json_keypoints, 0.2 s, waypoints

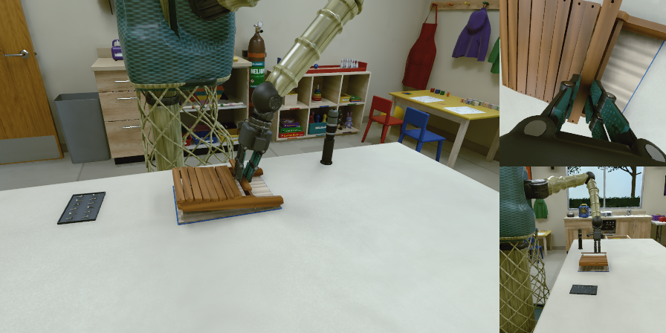R 60 -650 94, -29 0 -96, 96 -1 -29, 20. Base. Camera -167 -1422 517, 27 85 -45, 95 -30 2
{"arm": {"points": [95.2, -649.8, 208.5, 41.1, -649.6, 99.5, 79.8, -650.2, 87.8]}, "base": [0.0, 0.0, 0.000]}

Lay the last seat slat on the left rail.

{"arm": {"points": [95.2, -649.6, 198.5, 43.5, -649.6, 88.8, 77.6, -650.0, 78.5]}, "base": [-0.1, 0.0, 0.000]}
